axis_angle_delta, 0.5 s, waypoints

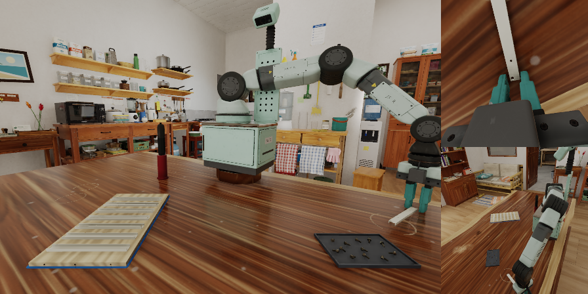R -30 573 13, 0 0 -100, -42 -91 0, 20. Camera 739 405 270, -82 -55 -16, -56 83 1

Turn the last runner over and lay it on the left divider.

gripper: 1.4
